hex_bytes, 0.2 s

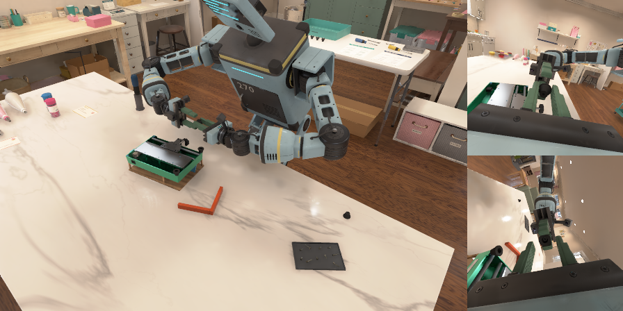R -150 620 1042, 75 0 -66, 0 -100 0, 42. L -127 618 1026, -76 0 66, 66 0 76, 24. Base. Camera 827, 0 60 80, 100 -1 0

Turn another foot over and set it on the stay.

8008018668008008009DD800800800800800800FFF800800800
